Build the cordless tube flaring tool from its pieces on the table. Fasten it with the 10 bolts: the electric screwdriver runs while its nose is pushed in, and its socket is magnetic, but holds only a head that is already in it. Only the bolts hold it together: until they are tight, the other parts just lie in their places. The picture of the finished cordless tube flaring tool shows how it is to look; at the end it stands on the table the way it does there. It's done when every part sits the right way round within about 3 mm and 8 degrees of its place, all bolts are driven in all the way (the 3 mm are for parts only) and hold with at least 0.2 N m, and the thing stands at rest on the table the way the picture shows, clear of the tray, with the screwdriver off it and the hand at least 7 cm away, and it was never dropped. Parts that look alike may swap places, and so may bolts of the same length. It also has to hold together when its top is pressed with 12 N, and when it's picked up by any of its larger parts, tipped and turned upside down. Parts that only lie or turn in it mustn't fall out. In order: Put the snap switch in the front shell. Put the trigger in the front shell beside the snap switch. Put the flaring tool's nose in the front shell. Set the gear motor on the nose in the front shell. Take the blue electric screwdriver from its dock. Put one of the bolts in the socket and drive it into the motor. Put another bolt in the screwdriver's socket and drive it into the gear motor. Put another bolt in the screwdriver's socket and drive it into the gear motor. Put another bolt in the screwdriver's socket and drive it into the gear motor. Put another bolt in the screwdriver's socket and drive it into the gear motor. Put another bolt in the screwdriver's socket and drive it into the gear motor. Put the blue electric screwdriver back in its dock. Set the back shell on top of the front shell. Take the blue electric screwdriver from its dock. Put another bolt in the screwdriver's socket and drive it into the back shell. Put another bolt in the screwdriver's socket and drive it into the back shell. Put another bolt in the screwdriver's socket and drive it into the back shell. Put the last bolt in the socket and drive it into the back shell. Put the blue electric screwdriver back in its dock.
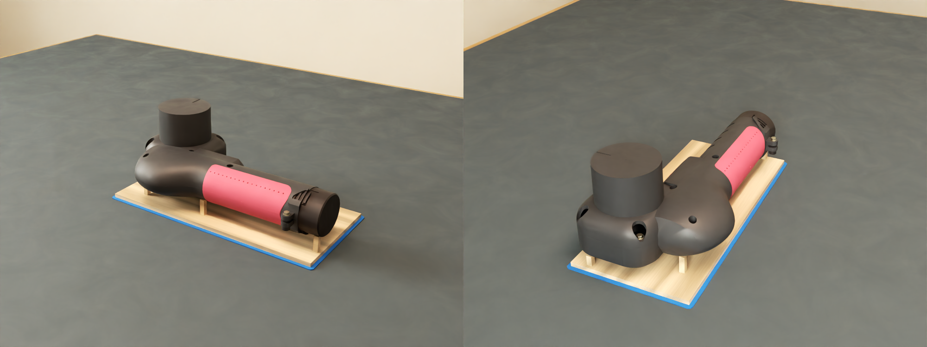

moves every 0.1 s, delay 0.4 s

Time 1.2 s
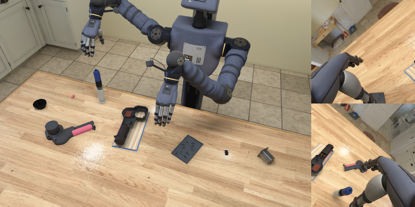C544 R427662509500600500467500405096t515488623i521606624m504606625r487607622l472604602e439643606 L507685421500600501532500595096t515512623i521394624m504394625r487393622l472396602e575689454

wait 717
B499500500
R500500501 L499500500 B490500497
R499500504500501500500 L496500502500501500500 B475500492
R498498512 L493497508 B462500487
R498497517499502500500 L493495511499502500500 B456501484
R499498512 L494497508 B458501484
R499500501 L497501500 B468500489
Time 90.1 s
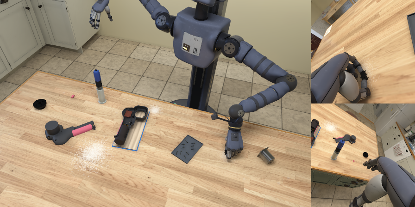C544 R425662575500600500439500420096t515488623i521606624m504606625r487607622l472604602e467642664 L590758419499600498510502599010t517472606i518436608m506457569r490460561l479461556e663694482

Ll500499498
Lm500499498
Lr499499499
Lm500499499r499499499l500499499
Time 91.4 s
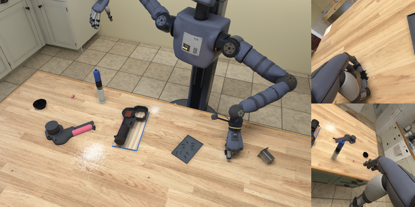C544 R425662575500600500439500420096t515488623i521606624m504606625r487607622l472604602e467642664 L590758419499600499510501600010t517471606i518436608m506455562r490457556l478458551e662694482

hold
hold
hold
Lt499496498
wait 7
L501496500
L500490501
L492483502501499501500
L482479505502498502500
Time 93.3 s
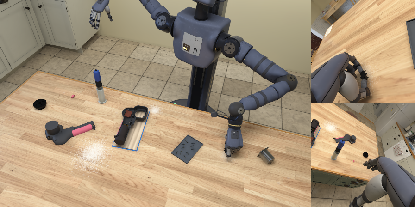C544 R425662575500600500439500420096t515488623i521606624m504606625r487607622l472604602e467642664 L586751420498600500508500600010t517471606i518436608m506455562r490457556l478458551e661695481

L453496511504498503500
L453496510504499502500
L453496510503499502500e455514487
L453495512503500501500
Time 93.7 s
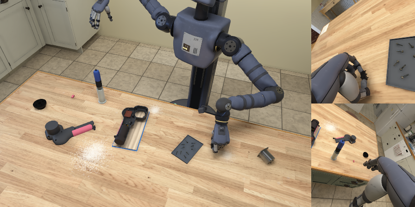C544 R424662575500600500439500420096t515488623i521606624m504606625r487607622l472604602e467642664 L566748424491599506501494600010t517471606i518436608m506455562r490457556l478458551e645712475

L453495513502501501500
L452495513501502500500
L453496515501502500500i502508496
L454495516501503500500
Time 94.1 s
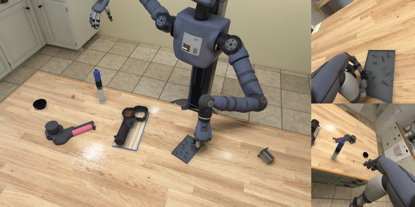C544 R425662575500600500439500420096t515488623i521606624m504606625r487607622l472604602e467642664 L545746429489599512501488599010t517471606i518436608m506455562r490457556l478458551e625719470

L454495518500503499500
L452495519499503499500i501507497
L451495518499504499500e455492503
L451494517498504499500
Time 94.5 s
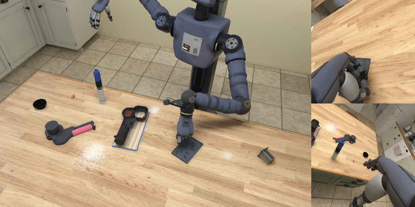C544 R424662575500600500439500420096t515488623i521606624m504606625r487607622l472604602e467642664 L524744435489598514504486599010t517471606i518436608m506455562r490457556l478458551e605721468

L453494519497504498500
L455497523496504498500
L456496524495504498500e462483507
L457495523495504498500
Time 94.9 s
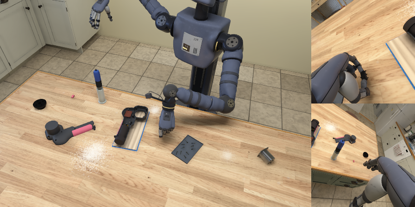C544 R424662575500600500439500420096t515488623i521606624m504606625r487607622l472604602e467642664 L502742443492599513509488599010t516471606i518436608m506455562r490457556l478458551e584718469

L459495522495504498500e463483513
L462497523495504498500
L470502518495503499500
L479510512496502500500
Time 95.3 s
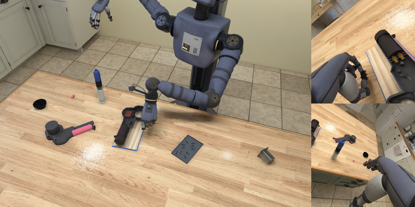C544 R424662575500600500439500420096t515488623i521606624m504606625r487607622l472604602e467642664 L483740453497600507515494599010t516471606i518436608m506455562r490457556l478458551e566712474

L490513505498501500500
L497512501
L500508499
hold
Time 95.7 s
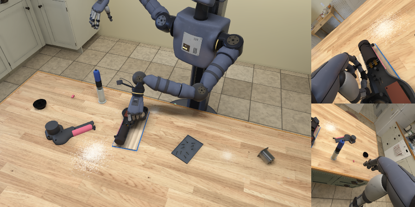C544 R424662575500600500439500420096t515488623i521606624m504606625r487607622l472604602e467642664 L469741460500600500519500598010t516471606i518436608m506455562r490457556l478458551e554708480

hold
hold
hold
hold
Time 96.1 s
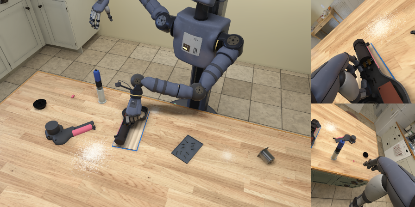C544 R424662575500600500439500420096t515488623i521606624m504606625r487607622l472604602e467642664 L468745461500600499520501598010t516471606i518436608m506455562r490457556l478458551e553710482

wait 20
Lt501497499
hold
hold
Lt500496498
hold
hold
hold
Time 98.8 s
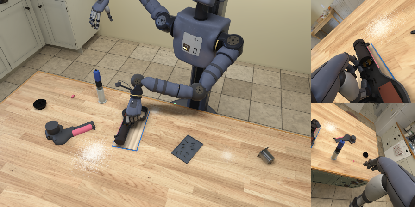C544 R424662575500600500439500420096t515488623i521606624m504606625r487607622l472604602e467642664 L468745461500600499520501598010t517471607i518436608m506455562r490457556l478458551e553710482

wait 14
L501501500499499499500
L502502500498497499500t499496498
L501501500498498500500
hold
hold
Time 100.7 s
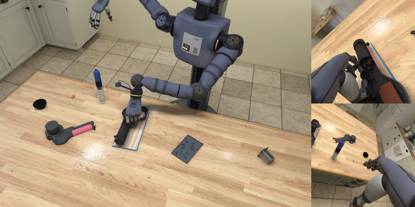C544 R424662575500600500439500420096t515488623i521606624m504606625r487607622l472604602e467642664 L468745460500600499519501598010t517471606i518436608m506455562r490457556l478458551e553710482

hold
hold
hold
hold
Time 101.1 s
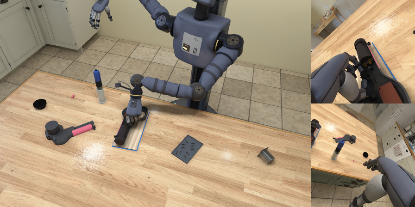C544 R424662575500600500439500420096t515488623i521606624m504606625r487607622l472604602e467642664 L469745460500600497517503598010t516471606i518436608m506455562r490457556l478458551e553710482

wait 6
Lt501496498
hold
hold
Lt500496498
hold
hold
hold
hold
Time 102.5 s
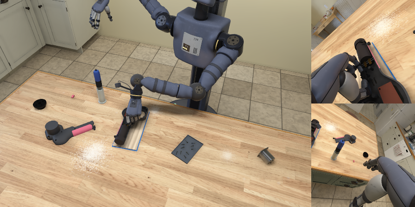C544 R424662575500600500439500420096t515488623i521606624m504606625r487607622l472604602e467642664 L469745460500600497517503598010t517471606i518436608m506455562r490457556l478458551e553710482

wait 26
L500501499e499497498
L500502499501499499500
L500502499e499494497
L500502500
L501502499
hold
L501501500
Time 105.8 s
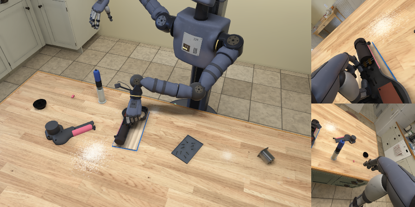C544 R424662575500600500439500420096t515488623i521606624m504606625r487607622l472604602e467642664 L469746460501600498517502599010t517471606i518436608m506455562r490457556l478458551e553709482

hold
hold
L500502501
L500502500
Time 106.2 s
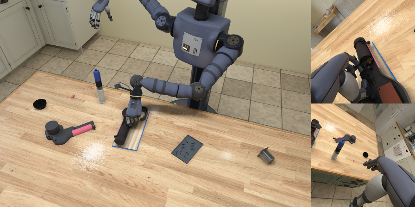C544 R425662575500600500439500420096t515488623i521606624m504606625r487607622l472604602e467642664 L469746460501600498516502599010t517471606i518436608m506455562r490457556l478458551e553708481

hold
L499501499
hold
hold
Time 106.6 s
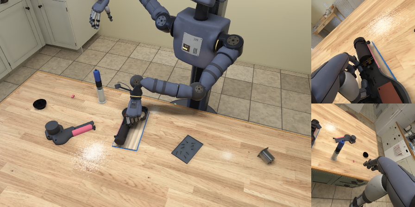C544 R425662575500600500439500420096t515488623i521606624m504606625r487607622l472604602e467642664 L469747460501600498516502599010t517471606i518436608m506455562r490457556l478458551e553708481

L500502500
hold
hold
L500502500
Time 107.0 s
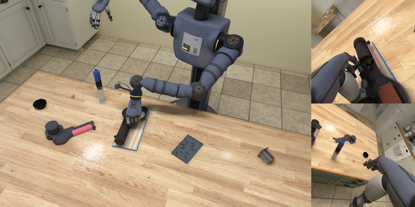C544 R425662575500600500439500420096t515488623i521606624m504606625r487607622l472604602e467642664 L469747460501600498516502599010t517471606i518436607m506455562r490457556l478458551e553708481

L501502501
hold
L500502500
hold
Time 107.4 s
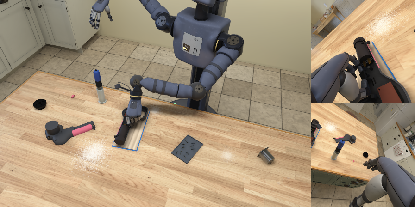C544 R425662575500600500439500420096t515488623i521606624m504606625r487607622l472604602e467642664 L469747460501600498516502599010t517471606i518436607m506455562r490457556l478458551e553708481

hold
hold
hold
hold
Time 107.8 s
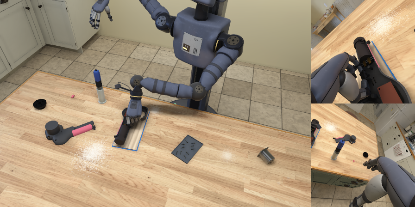C544 R425662575500600500439500420096t515488623i521606624m504606625r487607622l472604602e467642664 L469747460501600498516502599010t517471606i518436607m506455562r490457556l478458551e553709481

hold
hold
hold
hold
hold
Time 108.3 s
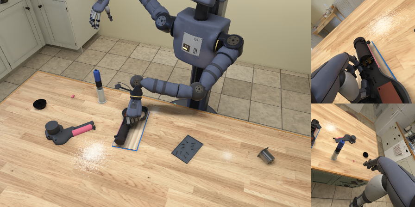C544 R425662575500600500439500420096t515488623i521606624m504606625r487607622l472604602e467642664 L469747460501600498516502599010t517471606i518436607m506455562r490457556l478458551e553709481

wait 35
L499501500500500498500e497492499
L499500500499500494500e491484500
L499500501498501489500e485480504
L499500501497501486500e481478509
L499499501497501487500
L500499500498501490500e486486510
L500499499
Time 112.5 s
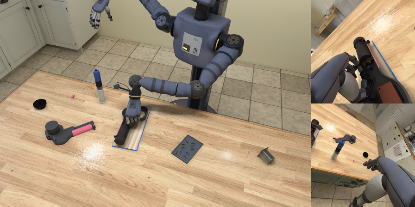C544 R425662575500600500439500420096t515488623i521606624m504606625r487607622l472604602e467642664 L469747460507600497517502599010t517471606i518436607m506455562r490457556l478458551e551705481

L500500499500500498500
hold
hold
hold
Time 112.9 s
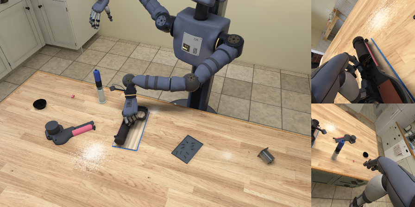C544 R424662575500600500439500420096t515488623i521606624m504606625r487607622l472604602e467642664 L469746460524597493519502598010t517471606i518436607m506455562r490457556l478458551e543697485

hold
hold
hold
hold
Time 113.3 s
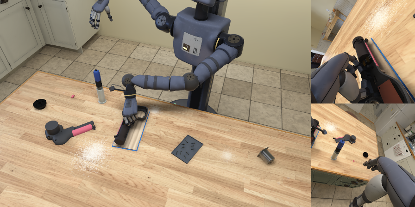C544 R424662575500600500439500420096t515488623i521606624m504606625r487607622l472604602e467642664 L469746460525597494519502598010t517471606i518436607m506455562r490457556l478458551e543696486

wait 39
L500500499500500502500
L501499499501500504500e506497492
L501500499501500504500
L501500500501500503500e504496493
hold
L501501500e501495498
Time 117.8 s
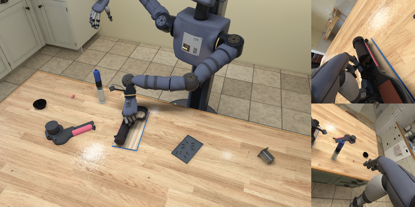C544 R424662575500600500439500420096t515488623i521606624m504606625r487607622l472604602e467642664 L469746460524597493519502598010t517471606i518436607m506455562r490457556l478458551e543697485

hold
Le499495499
L500501500
hold
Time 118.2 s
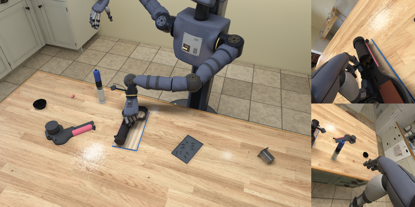C544 R424662575500600500439500420096t515488623i521606624m504606625r487607622l472604602e467642664 L469746460519598495518502598010t517471606i518436608m506455562r490457556l478458551e545694482

hold
L500500500
hold
hold
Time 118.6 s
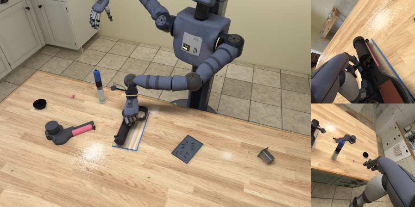C544 R425662575500600500439500420096t515488623i521606624m504606625r487607622l472604602e467642664 L470746460520598495518502598010t517471606i518436608m506455562r490457556l478458551e545693482

hold
hold
L500501501
hold
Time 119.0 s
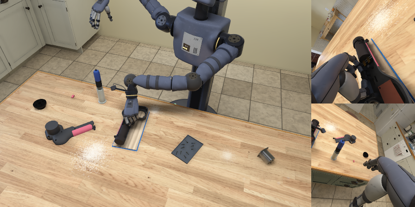C544 R424662575500600500439500420096t515488623i521606624m504606625r487607622l472604602e467642664 L470746460520598495518501598010t517471606i518436608m506455562r490457556l478458551e545693482

hold
L500501500
hold
hold
hold
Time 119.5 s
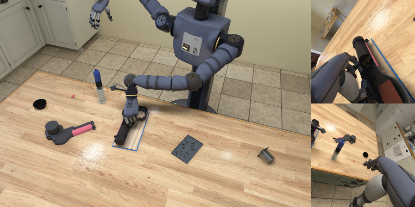C544 R424662575500600500439500420096t515488623i521606624m504606625r487607622l472604602e467642664 L469746460520598495518501598010t517471606i518436608m506455562r490457556l478458551e545693482

hold
hold
hold
hold
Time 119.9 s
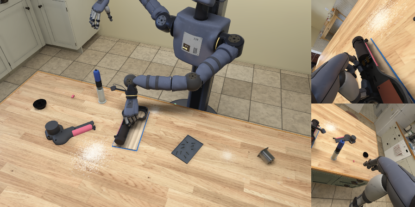C544 R424662575500600500439500420096t515488623i521606624m504606625r487607622l472604602e467642664 L469747460520598495518501598010t517471606i518436608m506455562r490457556l478458551e545693482

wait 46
L501500500500500501500
L501500499501500503500
L501501499502500504500
L501501500501500504500
L501501499501500503500
hold
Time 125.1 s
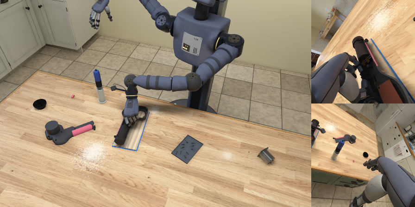C544 R424662575501600500439500420096t515488623i521606624m504606625r487607622l472604602e467642664 L469747460518598495518502598010t517471606i518436608m506455562r490457556l478458551e545693482

hold
hold
hold
hold
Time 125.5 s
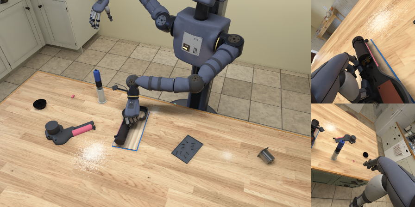C544 R424662575500600500439500420096t515488623i521606624m504606625r487607622l472604602e467642664 L469747460513599497519501598010t517471606i518436607m506455562r490457556l478458551e548694480

Lt500497499i500504499
Lt500499500i500501500
Lt500501500i500499500
Lt500503500i500497500
Lt500504500i500496500
hold
Lt499501500
hold
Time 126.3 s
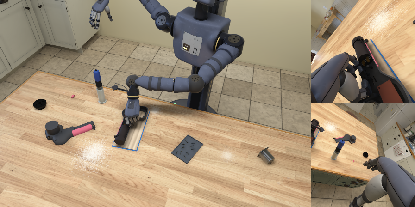C544 R424662575500600500439500420096t515488623i521606624m504606625r487607622l472604602e467642664 L469747460513599497519501598012t517472607i518436607m506455562r490457556l478458551e548695479

Li499498501
Lt500500499
Li499497501
hold
hold
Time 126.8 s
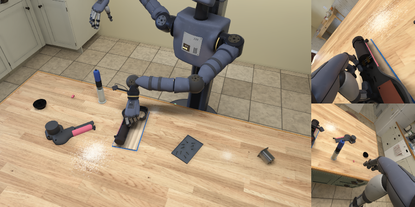C544 R425662575500600500439500420096t515488623i521606624m504606625r487607622l472604602e467642664 L469747460513599497519501598016t516475606i518432607m506455562r490457556l478458551e548695479

hold
hold
hold
Li500498502
hold
hold
L500501500
hold
Li500499501
hold
hold
hold
hold
hold
hold
hold
hold
hold
hold
hold
hold
hold
hold
hold
hold
hold
hold
Li500500501
hold
hold
hold
hold
hold
Li500499500
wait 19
Li501500501
hold
hold
hold
Li499499501
hold
hold
hold
hold
hold
hold
